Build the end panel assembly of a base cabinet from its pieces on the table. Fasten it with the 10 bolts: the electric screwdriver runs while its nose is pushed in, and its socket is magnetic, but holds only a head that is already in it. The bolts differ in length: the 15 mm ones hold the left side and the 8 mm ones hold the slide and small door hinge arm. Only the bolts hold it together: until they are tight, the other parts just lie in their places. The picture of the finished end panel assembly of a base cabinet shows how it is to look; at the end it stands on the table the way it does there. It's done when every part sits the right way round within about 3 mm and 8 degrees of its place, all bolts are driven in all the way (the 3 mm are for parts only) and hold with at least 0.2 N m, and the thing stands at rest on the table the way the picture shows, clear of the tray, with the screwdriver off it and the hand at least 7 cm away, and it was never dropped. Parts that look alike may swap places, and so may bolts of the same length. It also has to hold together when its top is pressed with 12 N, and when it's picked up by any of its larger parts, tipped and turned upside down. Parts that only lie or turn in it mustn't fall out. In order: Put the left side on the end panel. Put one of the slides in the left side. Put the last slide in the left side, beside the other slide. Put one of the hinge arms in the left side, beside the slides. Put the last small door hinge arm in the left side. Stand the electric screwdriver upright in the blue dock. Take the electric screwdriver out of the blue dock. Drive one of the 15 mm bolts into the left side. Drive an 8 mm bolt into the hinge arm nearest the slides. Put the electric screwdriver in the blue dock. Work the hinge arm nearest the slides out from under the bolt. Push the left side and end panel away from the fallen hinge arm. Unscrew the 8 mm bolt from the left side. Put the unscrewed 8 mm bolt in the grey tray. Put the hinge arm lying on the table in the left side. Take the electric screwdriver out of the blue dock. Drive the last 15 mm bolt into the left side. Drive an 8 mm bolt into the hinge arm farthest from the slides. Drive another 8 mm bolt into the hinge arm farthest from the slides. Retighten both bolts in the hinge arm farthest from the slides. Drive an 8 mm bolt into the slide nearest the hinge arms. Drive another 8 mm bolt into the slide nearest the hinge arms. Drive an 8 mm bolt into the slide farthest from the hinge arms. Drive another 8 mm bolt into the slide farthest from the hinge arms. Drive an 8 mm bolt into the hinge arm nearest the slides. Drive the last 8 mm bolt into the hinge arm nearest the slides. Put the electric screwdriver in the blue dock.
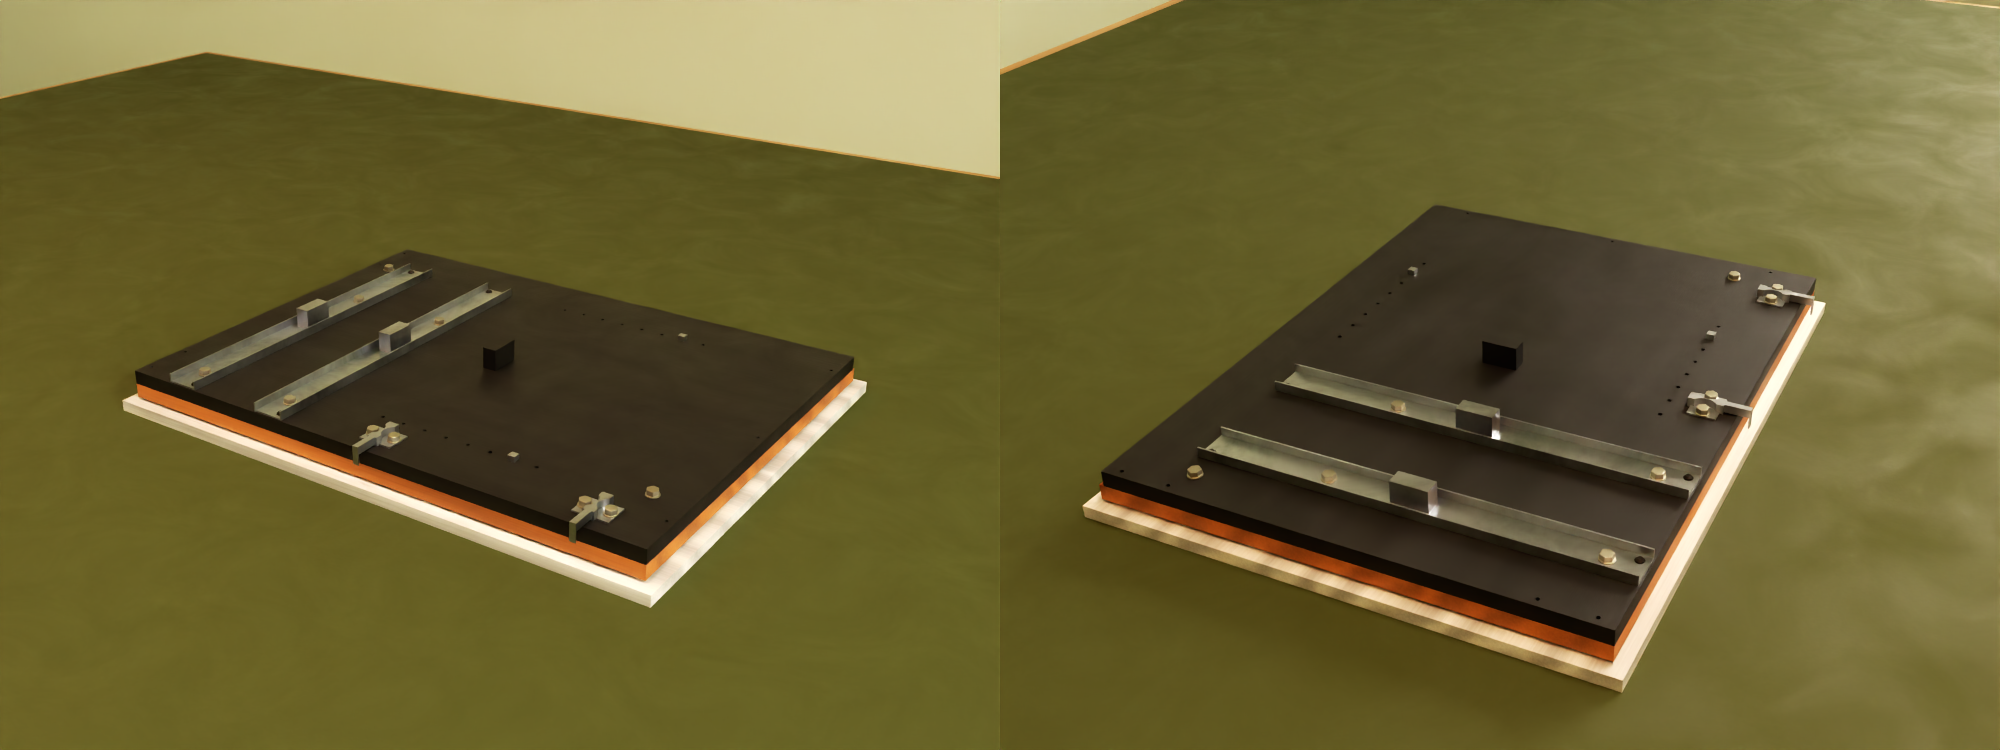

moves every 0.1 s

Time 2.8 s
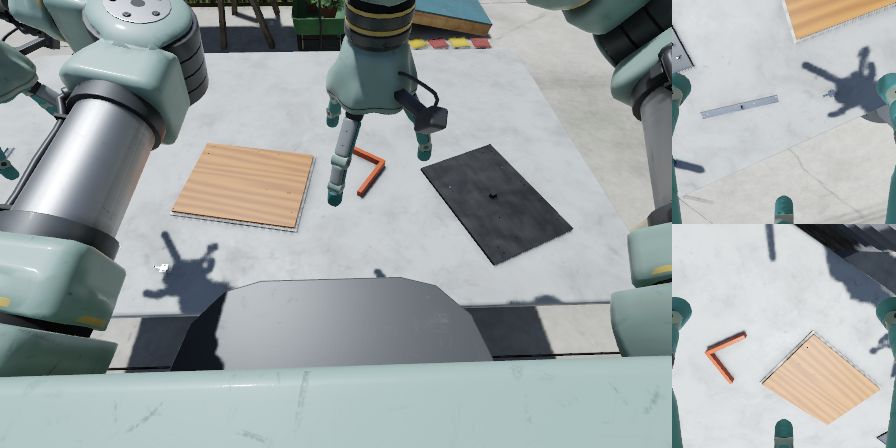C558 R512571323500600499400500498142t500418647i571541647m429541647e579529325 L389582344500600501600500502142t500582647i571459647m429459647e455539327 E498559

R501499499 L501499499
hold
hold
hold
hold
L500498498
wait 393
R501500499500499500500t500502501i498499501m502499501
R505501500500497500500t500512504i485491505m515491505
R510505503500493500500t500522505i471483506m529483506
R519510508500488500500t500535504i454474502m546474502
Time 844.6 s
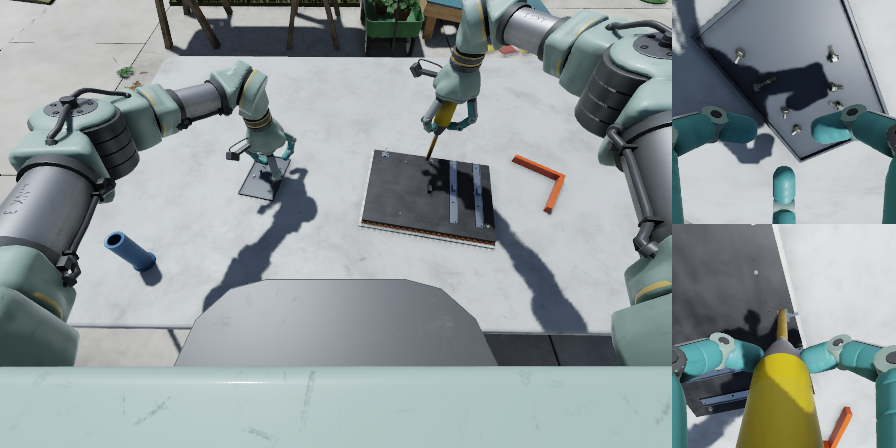C559 R562619386500600500583500555028t500475632i518510632m483511632e584549319 L461645379508600506404505529043t500530633i526485633m474485633e419567318 E500559

Le505502501
Re491496503
Le504505501
hold
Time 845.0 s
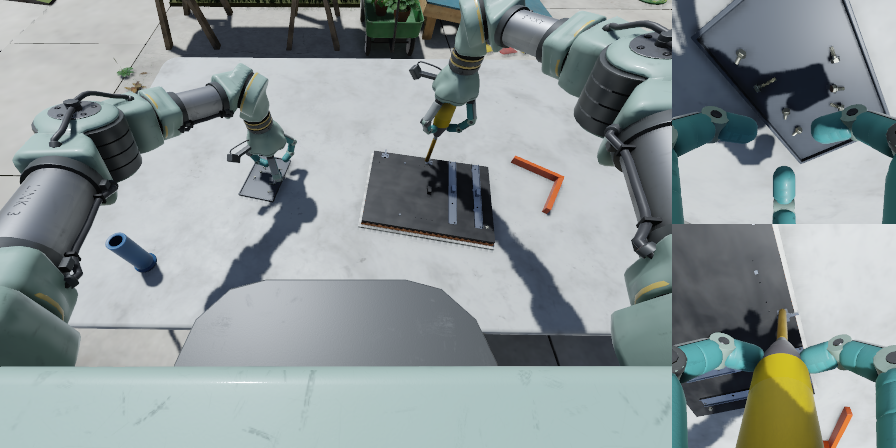C559 R562620386500600500583500555028t500475632i518510632m483511632e584549319 L461647379508600506404506529043t500530633i526485633m474485633e420568317 E500559

hold
hold
hold
hold
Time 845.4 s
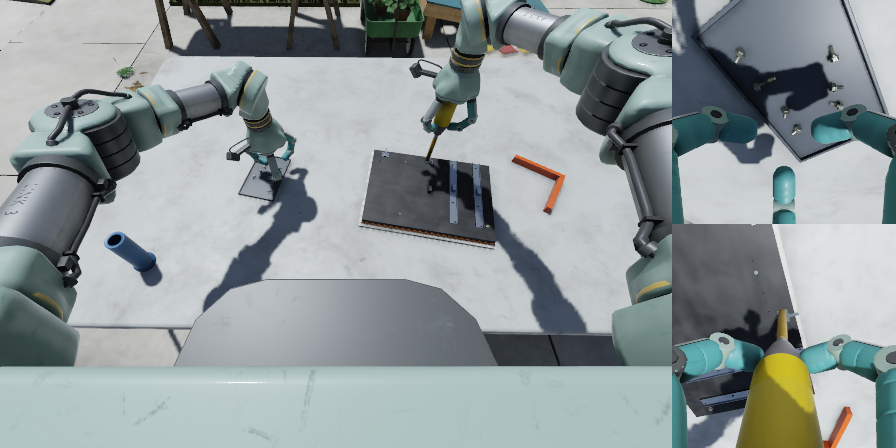C559 R562619386500600500583500555028t500475632i518510632m483511632e584548319 L461645379508600506404506529043t500530633i526485633m474485633e420568317 E500559

hold
hold
hold
hold
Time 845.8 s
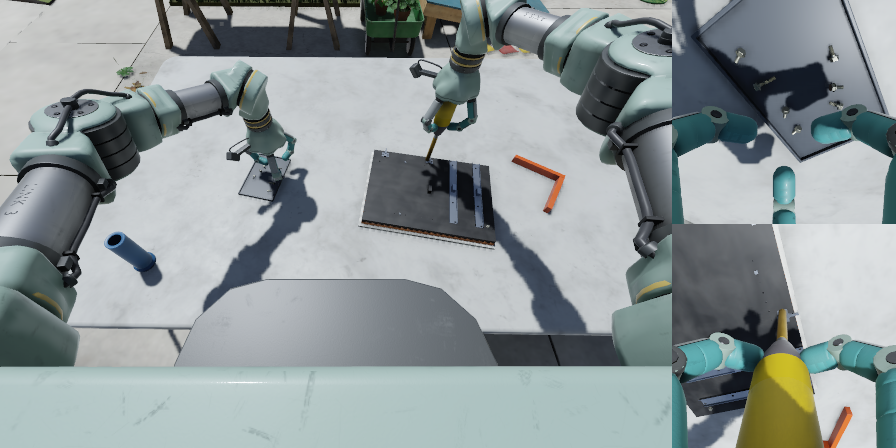C559 R562619386500600500583500555028t500475632i518510632m483511632e584548319 L461645379508600506404506529043t500530633i526485633m474485633e419568317 E500559

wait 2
R500501498
R499504499
R499506498
Rt501520487i474482473
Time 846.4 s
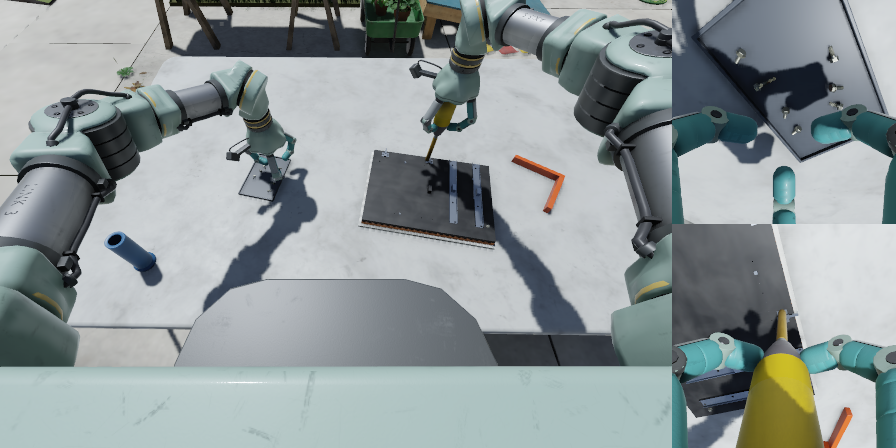C558 R562619386500600500583500555028t500476632i518511632m483511632e584549319 L461645379508600506404505529043t500530633i526485633m474485633e420568318 E500559

R500505498
R501504498t501520487i474482474
hold
Rt501520487
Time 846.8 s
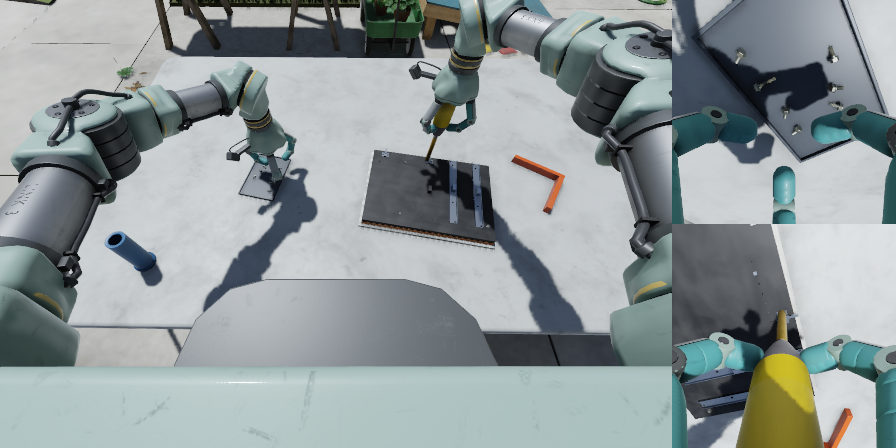C558 R562620387500600500583500555028t500475632i518510632m483510632e583549320 L461645379508600506404506529043t500530633i526485633m474485633e420568318 E500559

Rt501520487
R500503498t501520487
Rt501520487
R500504497t501520487
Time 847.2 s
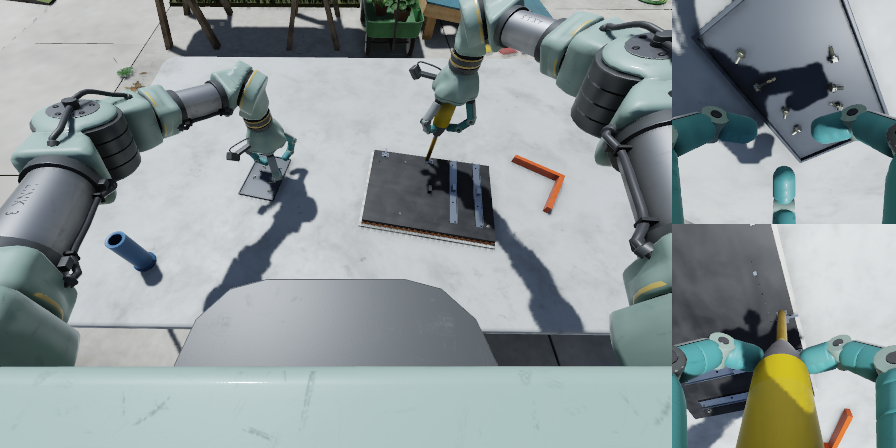C558 R563620387500600500583500555028t500475631i518510632m483510632e583549320 L462645379508600506404506529043t500530633i526485633m474485633e420568318 E500559

Rt501520487
Rt501520487
Rt501520487
Rt501520487
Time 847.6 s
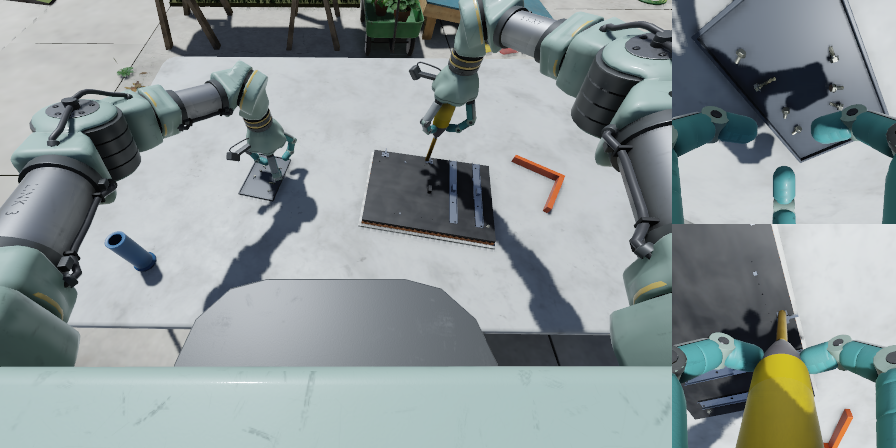C558 R562620387500600500583500556028t500475631i518510632m483510632e584549319 L462645379508600506404506529043t500530633i526485633m474485633e420568318 E500559

Rt501520487
Rt501520487
Rt501520487
R500504498t501520487
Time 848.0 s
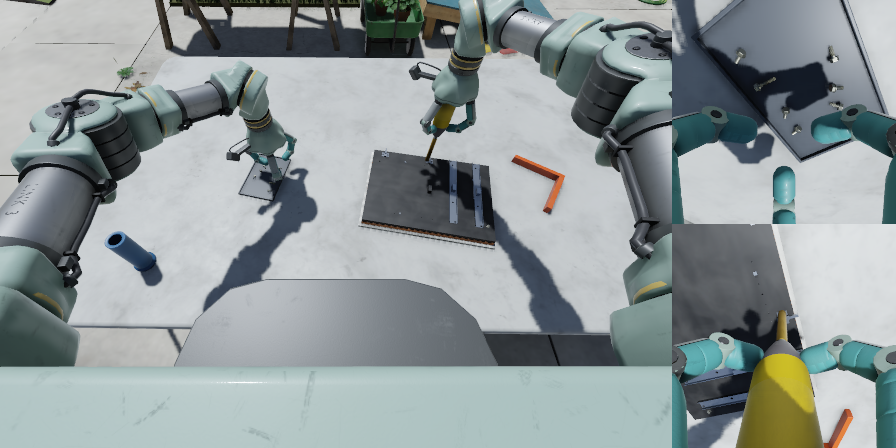C558 R562620387500600500583500556028t500475631i518510632m483510632e584549319 L462645379508600506404506529043t500530633i526485633m474485633e420568318 E500559

Rt501520487
Rt501520487
R500503497t501520487
Rt501520487
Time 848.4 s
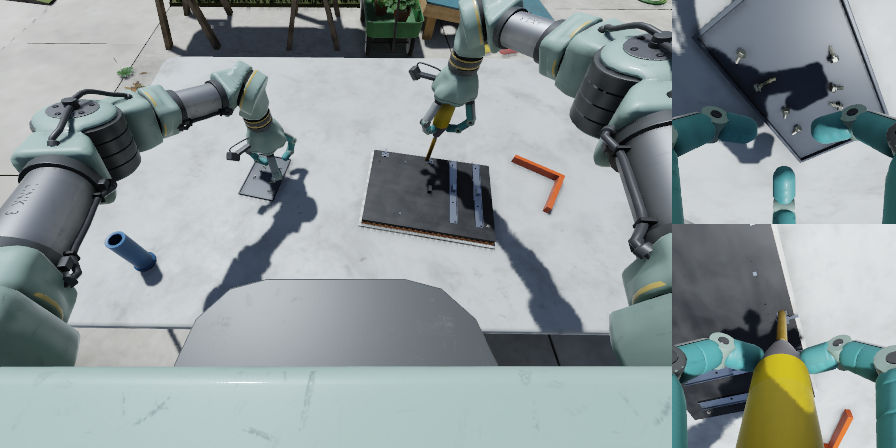C558 R562620387500600500583500555028t500475631i518510632m483510632e583549320 L461645379508600506404506529043t500530633i526485633m474485633e420568318 E500559

Rt501520487
hold
hold
hold
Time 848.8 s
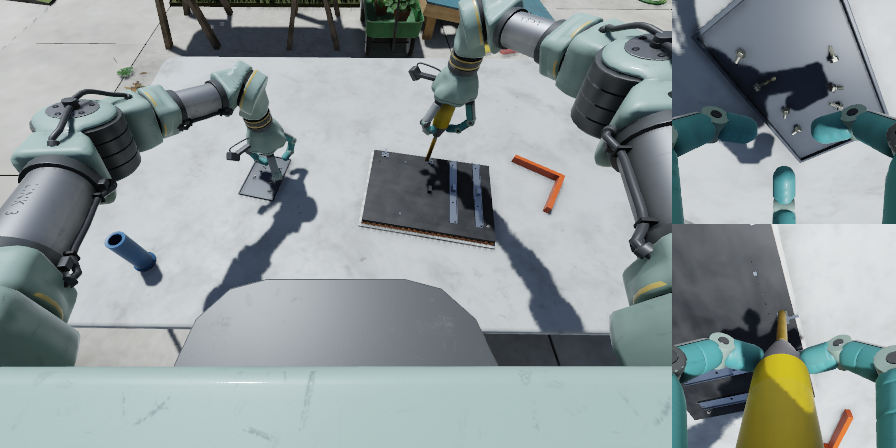C558 R562620386500600500583500556028t500475631i518510632m483511632e584549319 L461645379508600506404506529043t500530633i526485633m474485633e420568318 E500559

hold
hold
R501503498
Rt501520487m521487482
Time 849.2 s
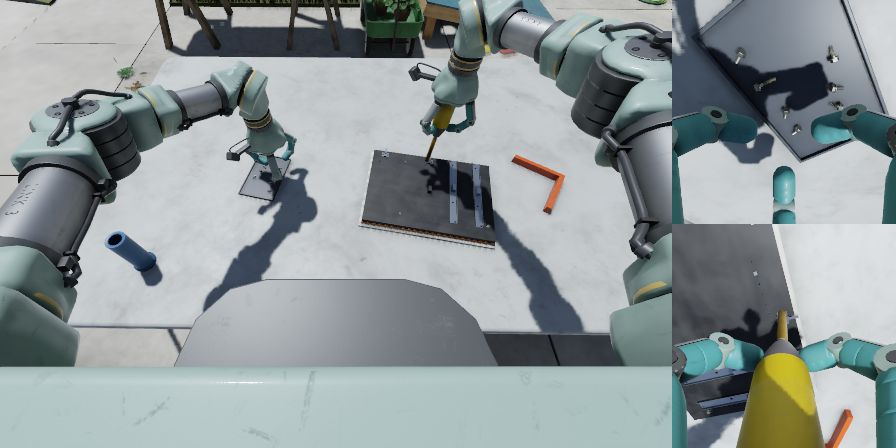C558 R562620386500600500583500556028t500475631i520508632m485513632e584549319 L462645379508600506404506529043t500530633i526485633m474485633e420568318 E500559

Rt501521487i473485476m519484483
R500500498t501521487
R500484498t501520487
R501467498t501520487i472486475
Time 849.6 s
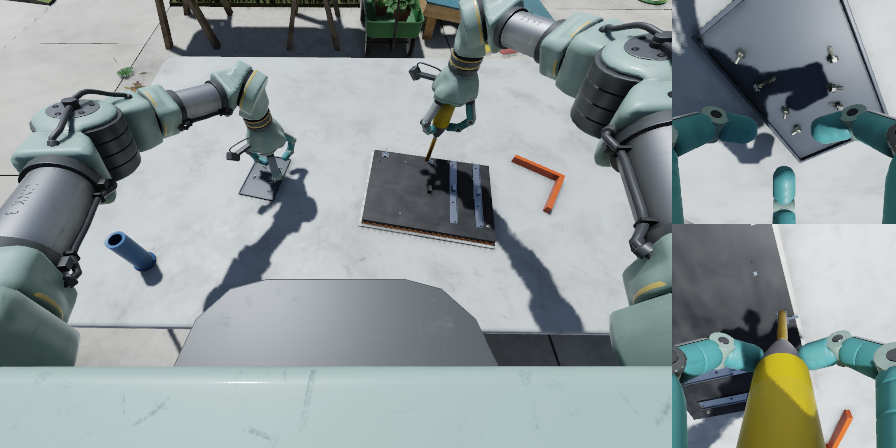C558 R562620387500600500583500556028t500475632i520508632m485513632e584549319 L461645379508600506404506529043t500530633i526485633m474485633e420568318 E500559

R501463498m518483482
R500465498t501521486i471485473
R499480495t501521486
Rt501521486i471483471
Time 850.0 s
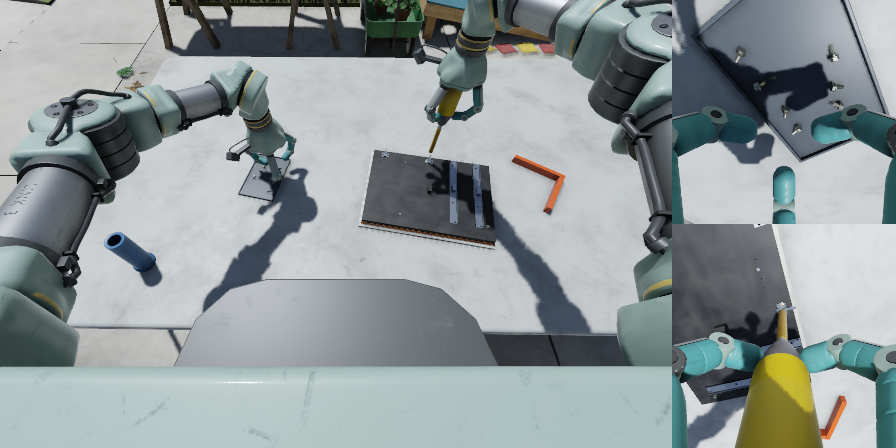C559 R562612391500600500583500555028t500475632i518510632m483511632e583544323 L460646383508600506404505529043t500530633i526485633m474485633e418568322 E500559

R499495498t501521486i472483472m521485481
Rt501521486i473483473
Rt501521486
Rt501521486
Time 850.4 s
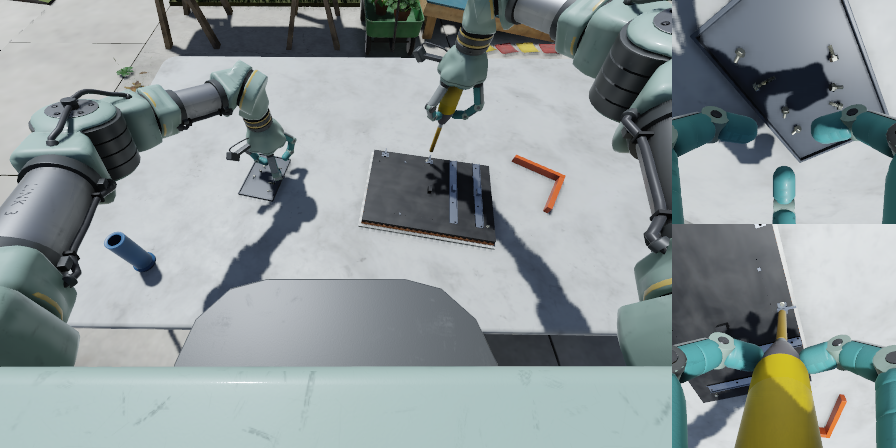C559 R561611391500600500583500555028t500475632i518510632m482510632e583544323 L460646383508600506404506529043t500530633i526485633m474485633e418568322 E500559

Rt501521486
Rt501521486
Rt501521486
Rt501521486
Rt501521486
Rt501521486
Rt501521486
Rt501521486
Rt501521486
Rt501521486
Rt501521486
Rt501521486
Rt501521486
Rt501521486
Rt501521486
Rt501521486
Rt501521486
Rt501521486
Rt501521486
Rt501521486
Rt501521486
Rt501521486
Rt501521486
Rt501521486
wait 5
R500497498500503500500
R500497498500508500500
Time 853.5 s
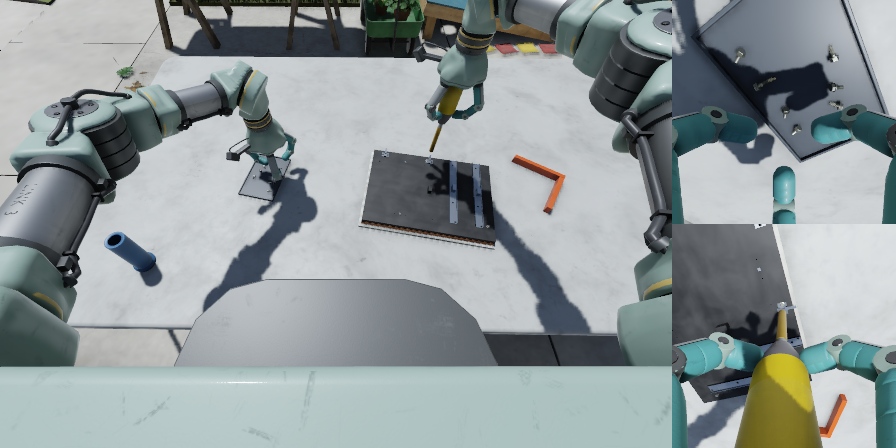C559 R561611391500600500583500555028t500475632i518510632m482510632e583544323 L460646383508600506404505529043t500530633i526485633m474485633e418568322 E500559

R500497498500517500500
R499497497500526500500
R499497497501535500500
R500497497501542500500
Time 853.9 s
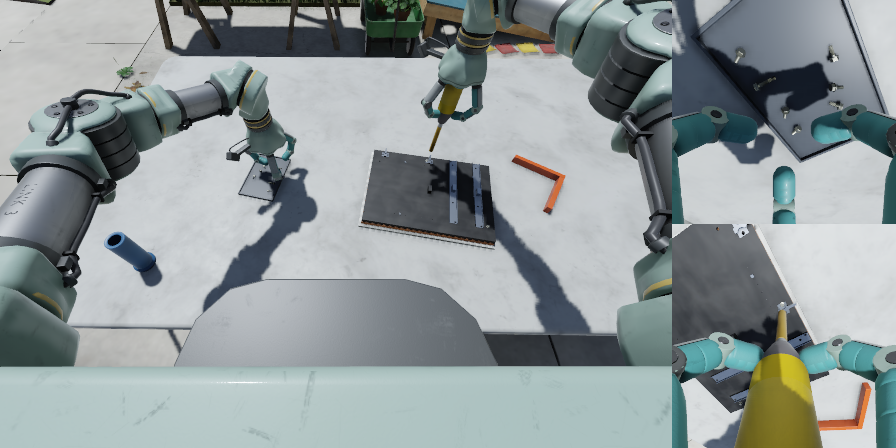C559 R561611391500600500595500530028t500475632i518510632m482510632e583544323 L460646383508600506404506529043t500530633i526485633m474485633e418568322 E500559

R500497498501547500500
R500497498500550500500
R500497498500551500500
R499498498500552500500
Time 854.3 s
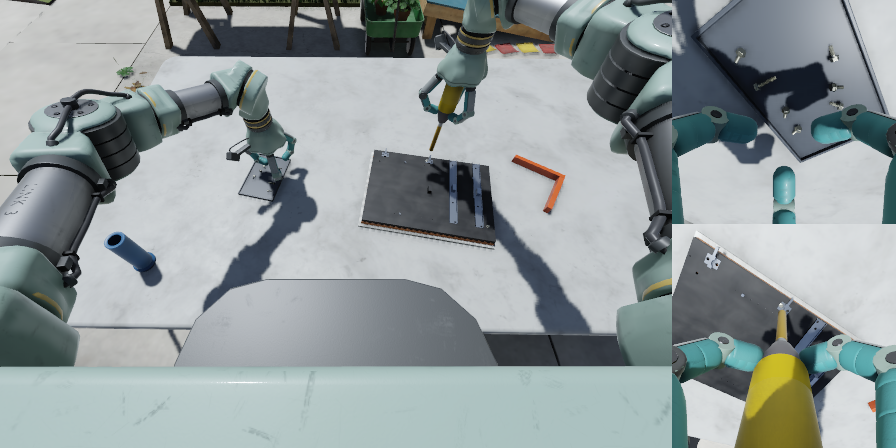C559 R562611391500600500599500486028t500475632i518510632m482510632e583544323 L460646383508600506404505529043t500530633i526485633m474485633e418568322 E500559

R499498497500552500500
R499498497501551500500t501521485
R499497497501551500500t501521485
R500497497501551500500
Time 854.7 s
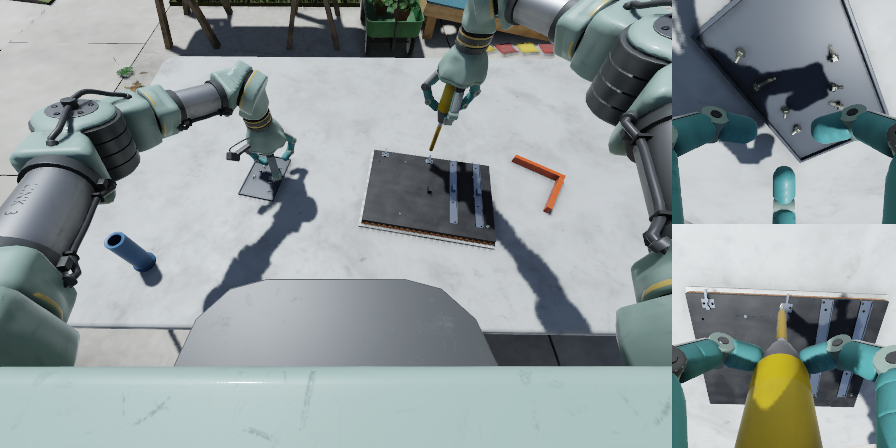C559 R561611391501600500574500432028t500475632i518510632m482510632e584545323 L460646383508600506404505529043t500530633i526485633m474485633e418568322 E500559

R500497497500552500500
R500498497500552500500
R500497498500552500500
R499497498500551500500
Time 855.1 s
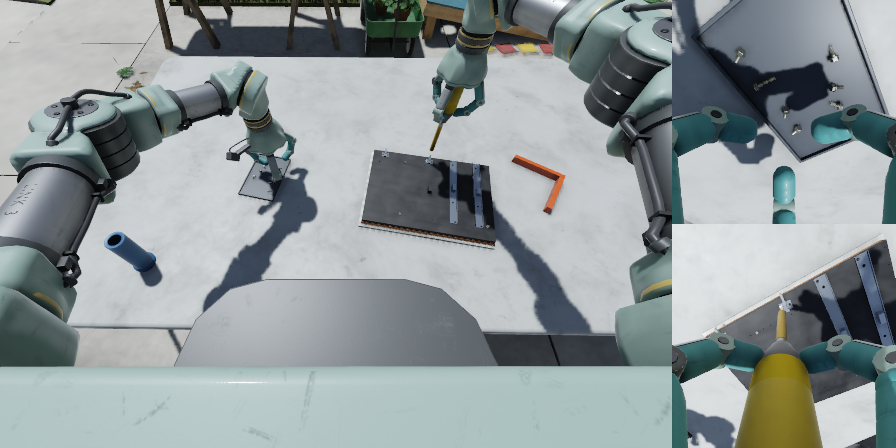C559 R562611391501600500535499406028t500475632i518510632m482510632e584546323 L460646383508600506404505529043t500530633i526485633m474485633e418568322 E500559

R499497498501551500500
R499497498501551500500
R499497498501552500500
R500498498500552500500
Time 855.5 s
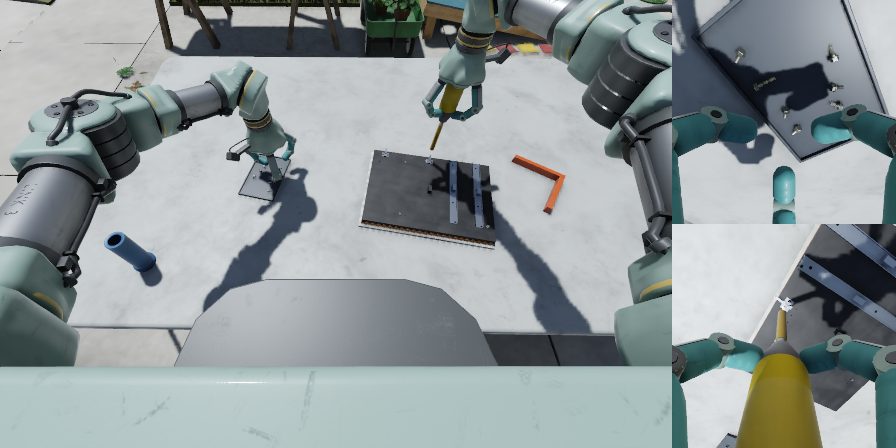C559 R562611391500600500475500403028t500475632i518510632m482510632e584547323 L460646383508600506404505529043t500530633i526485633m474485633e418568322 E500559

R500498498500552500500
R500498497500551500500
R500497497500551500500
R500497497500551500500
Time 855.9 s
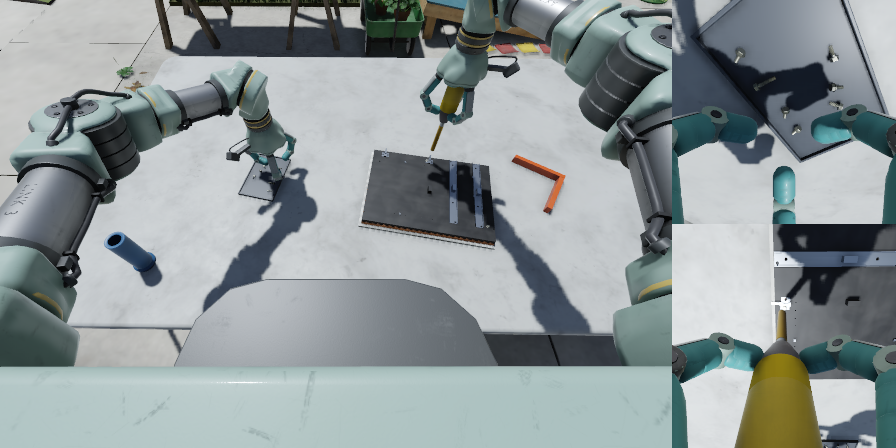C559 R562611391500600499429500429028t500475632i518510632m482510632e584548323 L460646383508600506404506529043t500530633i526485633m474485633e418568322 E500559

R500497497500552500500
R500497498500552500500
R499497498500552500500
R500497498500551500500
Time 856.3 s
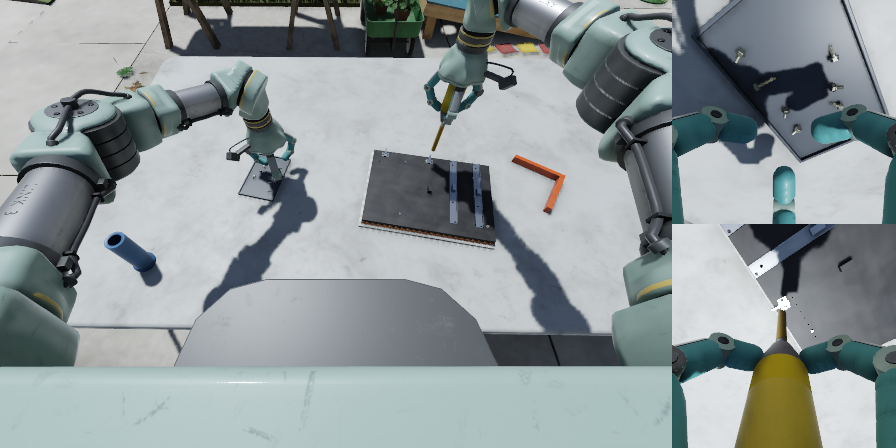C559 R562611391500600499403500476028t500475632i518510632m482510632e584549323 L460646383508600506404505529043t500530633i526485633m474485633e418568322 E500559

R499497497500551500500
R499498497500551500500
R500498497500549500500t501521485
R499498498501544500500t501521485
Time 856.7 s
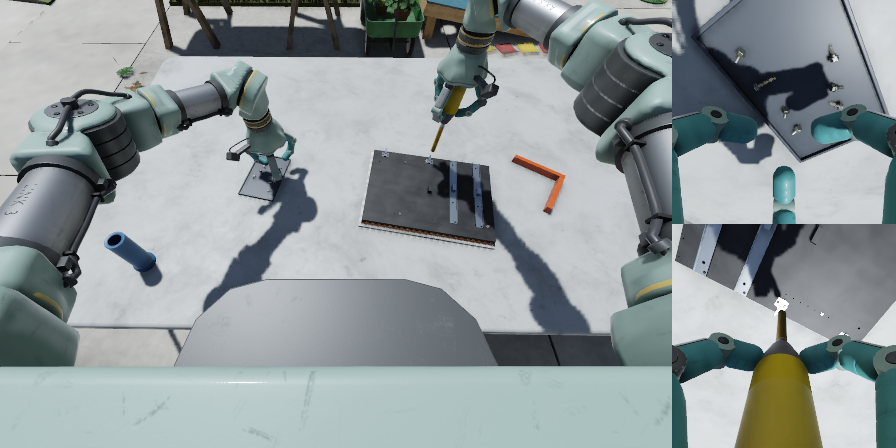C559 R562611390500600499404500528028t500475632i518510632m482510632e584550323 L460646383508600506404505529043t500530633i526485633m474485633e418568322 E500559

R500498498501535500500t501521485i473483474
R499497498500526500500t501521485
R499497497500516500500t501521485
Rt501521485
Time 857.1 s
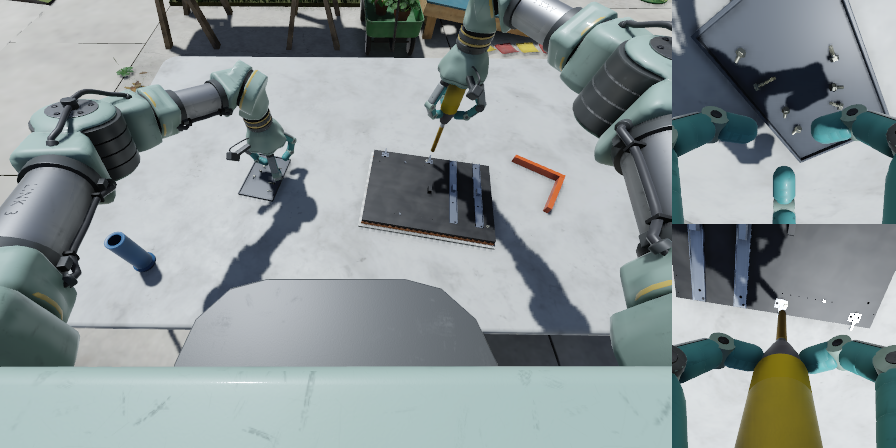C559 R562611390499600499415500552028t500475632i518510632m482510632e584551323 L460646383508600506404505529043t500530633i526485633m474485633e418568322 E500559

Rt501521485
Rt501521485
R500498498500501500500t501521485
Rt501521485
Rt501521485
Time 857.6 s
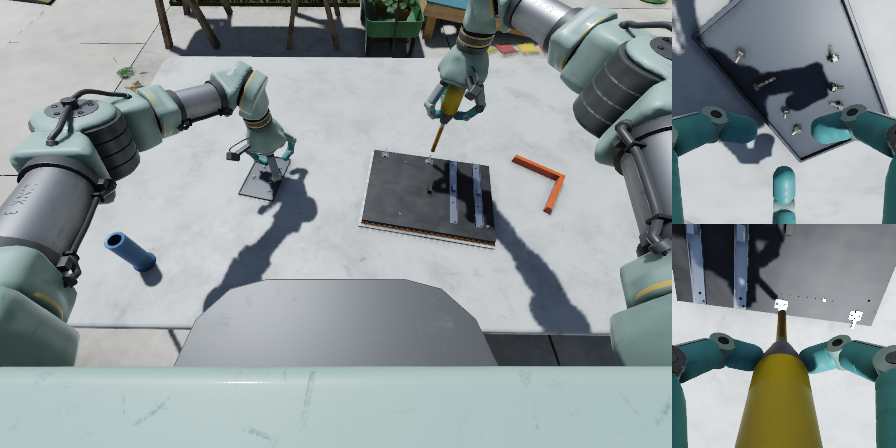C559 R562611390500600499416500555028t500475632i518510632m482510632e584551323 L460646383508600506404505529043t500530633i526485633m474485633e418568322 E500559

Rt501521485
Rt501521485
Rt501521485
Rt501521485
Rt501521485
R499499498500497500500t501521485
R499502498500491500500t501521485
R498506498501485500500t501521485
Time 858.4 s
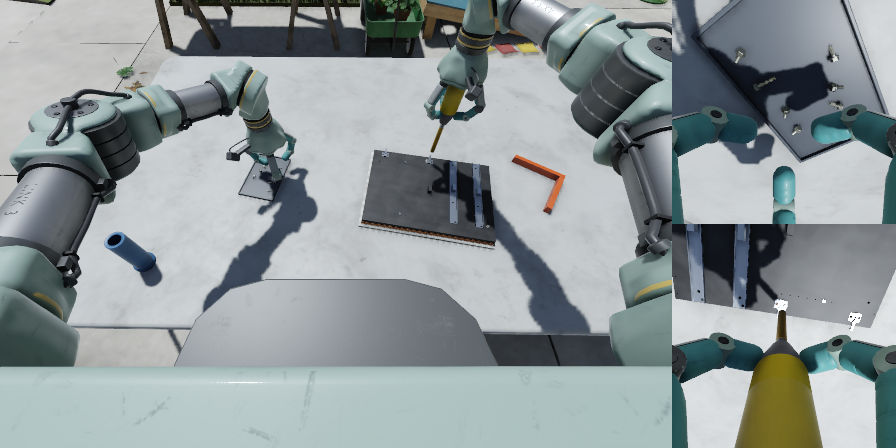C559 R562612391499600499414500551028t500475632i518510632m482510632e584551323 L460646383508600506404505529043t500530633i526485633m474485633e418568322 E500559

R498508498501481500500t501521485
R498508498501482500500t501521485
Rt501521485
R499501498t501521485
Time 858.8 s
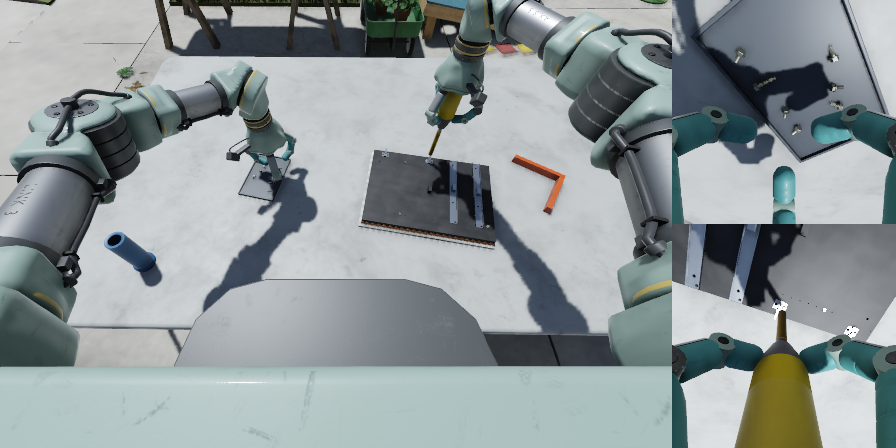C559 R561615391499600500407500536028t500475632i518510632m482510632e584553323 L460646383508600506404505529043t500530633i526485633m474485633e418568322 E500559

Rt501521485
Rt501521485
Rt501521485
Rt501521485
Rt501521485
Rt501521485
Rt501521485
Rt501521485
Rt501521485
Rt501521485
Rt501521485
Rt501521485
Rt501521485
Rt501521485
Rt501521485
Rt501521485
Rt501521485
Rt501521485
Rt501521485
Rt501521485
Rt501521485
Rt501521485
Rt501521485
Rt501521485
Rt501521485
Rt501521485
Rt501521485
Rt501521485
Rt501521485
Rt501521485
Rt501521485
Rt501521485
Rt501521485
Rt501521485
Rt501521485
Rt501521485
R500498498t501521485
R499500498t501521485
R499503498499500500500t501521485
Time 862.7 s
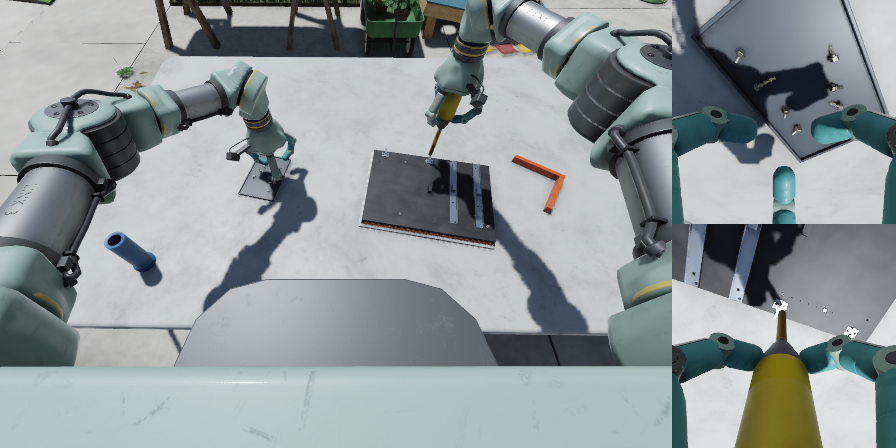C559 R562615391499600500406500535028t500475632i518510632m482510632e584553323 L460646383508600506404505529043t500530633i526485633m474485633e418568322 E500559

R499505498t501521485
R499506498t501521485
R498506498t501521485
R498505498499500500500t501521485
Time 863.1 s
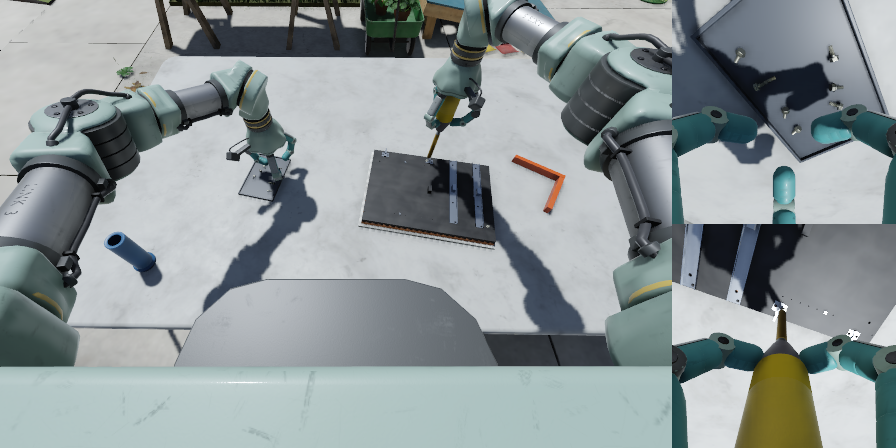C559 R561617391499600499406500535028t500475632i518510632m482510632e582554323 L460646383508600506404505529043t500530633i526485633m474485633e418568322 E500559

R498505498t501521485
R498504498t501521485
R499503498t501521485
R499502498t501521485
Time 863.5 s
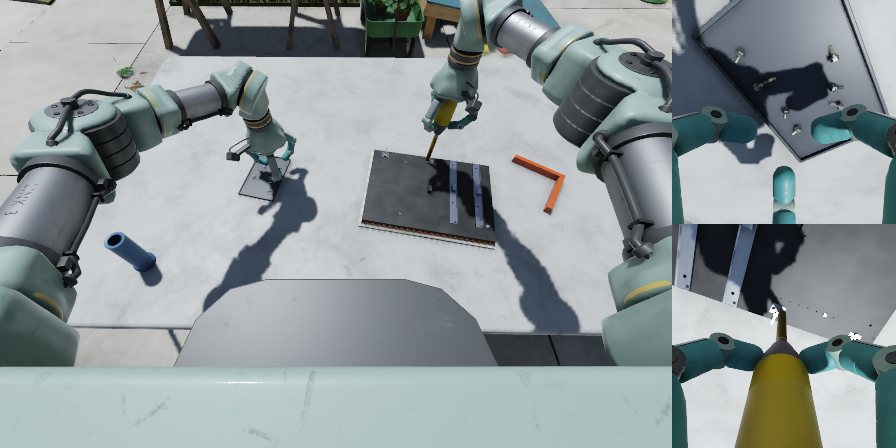C559 R561620391499600498406500535028t500475632i518510632m482510632e581555324 L460646383508600506404506529043t500530633i526485633m474485633e418568322 E500559

R499501498t501521485
R499501497t501521485
R500497497t501521485
Rt501521485
